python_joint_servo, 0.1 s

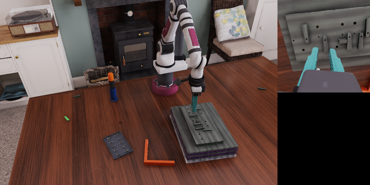R joints -1 24 109 -13 53 -86, 380 9 898, 2 1 -100, 95 -31 1, 22. Camera 1127 -416 1604, -79 17 -59, 25 97 -5
arm.servo_j([-0.015, 0.426, 1.901, -0.228, 0.927, -1.501])
arm.gripper.move(0.022)

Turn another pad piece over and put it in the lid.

arm.servo_j([0.103, 0.463, 1.822, -0.238, 0.943, -1.420])
